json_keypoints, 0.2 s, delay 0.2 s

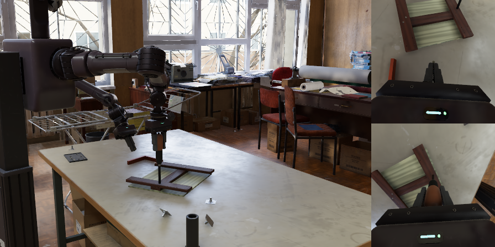R 391 -307 194, 0 0 -100, -100 0 0, 35. L 495 14 104, 0 -63 -78, -100 1 0, 2. Base. Camera -688 -1566 651, 68 70 -21, 71 -70 0
{"right": {"points": [390.5, -306.5, 314.3, 418.1, -307.0, 194.4, 363.6, -307.0, 194.2]}, "left": {"points": [495.5, 89.3, 197.3, 484.5, 13.9, 104.0, 506.1, 13.7, 104.1]}, "base": [0.0, 0.0, 0.000]}

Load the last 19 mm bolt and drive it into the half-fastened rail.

{"right": {"points": [389.3, -306.7, 309.3, 400.5, -307.3, 189.4, 380.5, -307.3, 189.2]}, "left": {"points": [495.8, 89.0, 197.2, 485.5, 13.6, 103.8, 505.7, 13.5, 103.9]}}
